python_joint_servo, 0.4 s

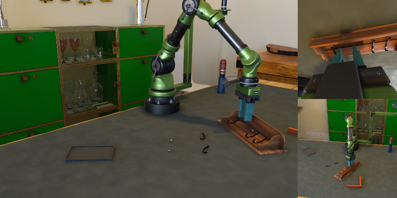R joints 2 29 10 106 -21 54 -64, 410 40 62, -1 0 -100, 87 -50 -1, 31. Camera 920 -933 443, -71 65 -29, 68 74 0
arm.servo_j([0.036, 0.499, 0.166, 1.844, -0.361, 0.950, -1.115])
arm.gripper.move(0.031)

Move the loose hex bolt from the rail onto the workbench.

arm.servo_j([0.019, 0.611, 0.156, 1.761, -0.367, 0.907, -1.084])
arm.gripper.move(0.026)
